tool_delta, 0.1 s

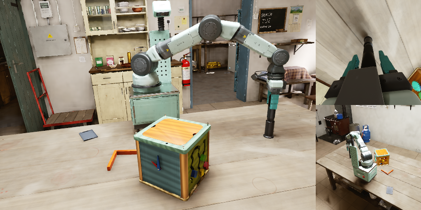R 523 364 969, -1 100 0, -26 0 -96, 61. Camera 536, -2 33 95, 100 6 0

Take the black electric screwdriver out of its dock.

R500500499500500500460
